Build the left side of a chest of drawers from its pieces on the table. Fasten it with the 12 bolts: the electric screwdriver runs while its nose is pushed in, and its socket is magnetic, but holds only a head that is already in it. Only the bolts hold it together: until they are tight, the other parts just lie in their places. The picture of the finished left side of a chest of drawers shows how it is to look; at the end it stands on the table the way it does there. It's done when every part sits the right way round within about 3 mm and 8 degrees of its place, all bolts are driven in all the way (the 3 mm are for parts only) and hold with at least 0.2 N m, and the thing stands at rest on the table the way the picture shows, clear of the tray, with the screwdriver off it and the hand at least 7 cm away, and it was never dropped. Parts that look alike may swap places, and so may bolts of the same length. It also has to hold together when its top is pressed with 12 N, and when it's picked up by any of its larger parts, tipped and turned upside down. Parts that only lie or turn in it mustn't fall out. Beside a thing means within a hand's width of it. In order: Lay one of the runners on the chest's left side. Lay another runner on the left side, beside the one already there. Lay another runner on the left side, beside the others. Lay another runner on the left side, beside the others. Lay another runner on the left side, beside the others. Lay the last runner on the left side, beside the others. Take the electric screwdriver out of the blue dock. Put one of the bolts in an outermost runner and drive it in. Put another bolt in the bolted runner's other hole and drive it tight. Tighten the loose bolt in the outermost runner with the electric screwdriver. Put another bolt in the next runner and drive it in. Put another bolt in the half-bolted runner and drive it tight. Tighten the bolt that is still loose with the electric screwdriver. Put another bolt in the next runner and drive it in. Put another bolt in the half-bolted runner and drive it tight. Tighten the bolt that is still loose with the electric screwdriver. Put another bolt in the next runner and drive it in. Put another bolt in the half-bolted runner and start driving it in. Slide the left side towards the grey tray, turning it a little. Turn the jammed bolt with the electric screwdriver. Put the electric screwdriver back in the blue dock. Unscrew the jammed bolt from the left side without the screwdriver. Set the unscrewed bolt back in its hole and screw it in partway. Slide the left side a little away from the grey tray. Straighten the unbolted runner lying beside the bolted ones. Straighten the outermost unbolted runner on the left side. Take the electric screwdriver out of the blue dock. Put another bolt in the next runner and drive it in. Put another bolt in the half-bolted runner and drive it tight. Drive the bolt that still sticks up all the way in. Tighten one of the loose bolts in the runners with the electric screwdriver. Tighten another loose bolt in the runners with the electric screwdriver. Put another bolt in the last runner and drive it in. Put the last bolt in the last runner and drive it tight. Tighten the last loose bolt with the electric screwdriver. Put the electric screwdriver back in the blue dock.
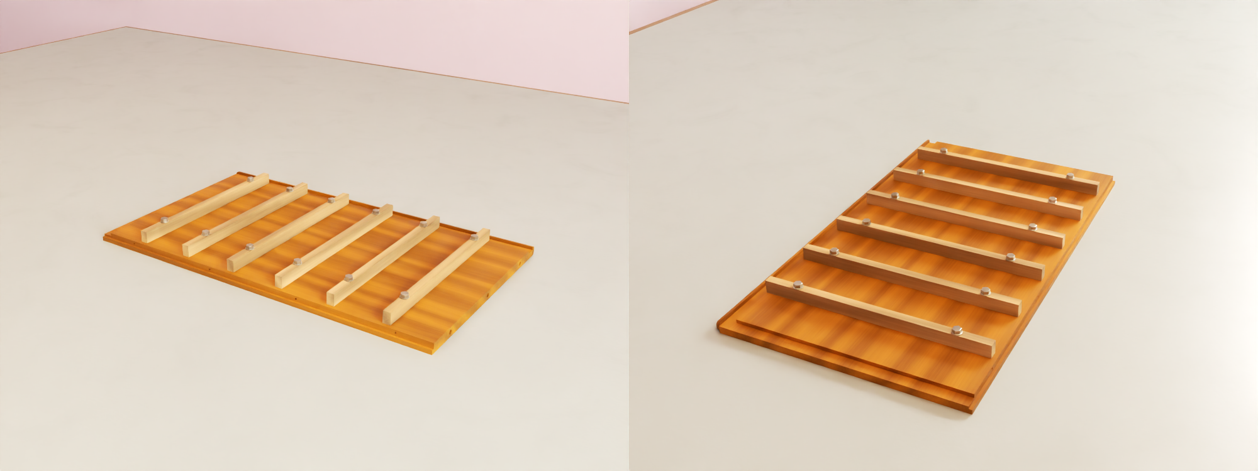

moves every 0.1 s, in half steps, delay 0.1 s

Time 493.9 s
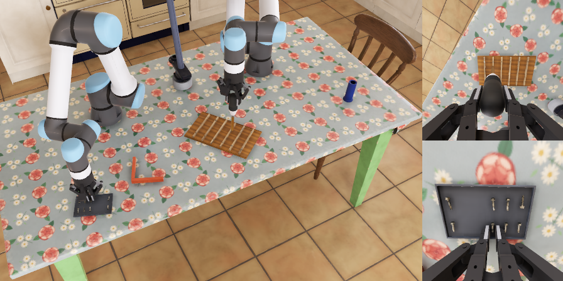C547 R374843493500600499401500489010 L517777561501600499411501546036

R500502500
hold
hold
hold
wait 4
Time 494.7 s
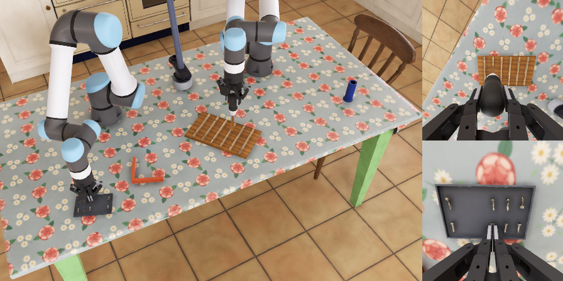C547 R374843493500600499401500489002 L517777561501600499411501546036

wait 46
R500496500
R500484500
R504466502500498500500
R513448506496492500500
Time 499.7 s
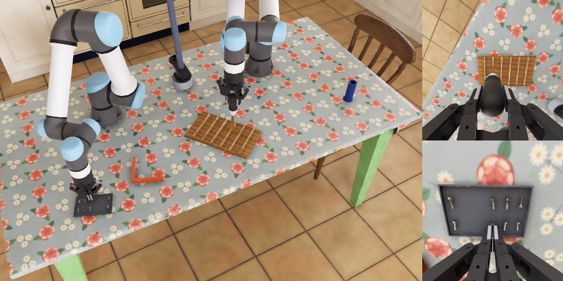C547 R374841493500600499401500489002 L517777561501600499411501546036

R526434509492482499500
R546426516488472497500
R560424522485464495500
R566430525484460493500
